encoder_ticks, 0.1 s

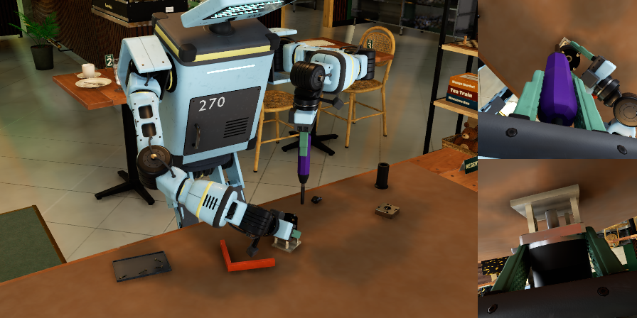R joints 73 20 -75 60 118 -69 86, 481 -18 47, -33 75 -57, -91 -41 0, 60. L joints 114 17 -86 91 95 -95 118, 480 35 294, 0 0 -100, 69 -72 0, 32. Torso joints 465. Camera 1559 -826 870, -78 47 -40, 52 86 -1
2881,2277,1192,2731,3390,1266,3024,60,3342,2242,1068,3082,3125,964,3393,32,465

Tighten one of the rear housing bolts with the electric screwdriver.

2880,2276,1192,2728,3390,1266,3021,54,3334,2203,1064,3039,3115,969,3399,26,465
